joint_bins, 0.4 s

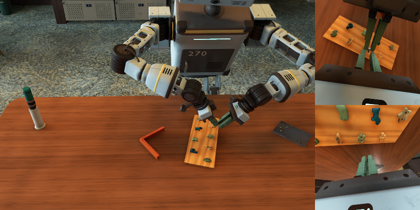R joints 121 32 -106 105 -79 43 -24, 481 -12 90, 0 55 -83, -100 1 1, 6. L joints 109 37 -96 105 -82 43 -30, 482 16 81, 0 -66 -75, -100 0 0, 15. Torso joints 375. Base. Camera 1353 -278 893, -78 1 -63, 2 100 0

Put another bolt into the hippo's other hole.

129 130 129 129 129 129 127 1 128 130 129 129 129 129 126 40 128 128 128 128
